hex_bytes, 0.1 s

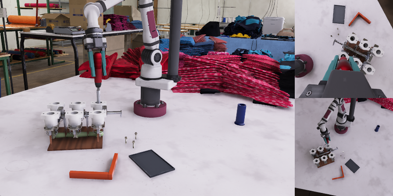R -187 237 1065, 13 97 -23, -86 0 -51, 35. Camera 495, 1 30 95, 100 -3 0

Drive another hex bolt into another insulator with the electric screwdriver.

80180280E800800800B0E
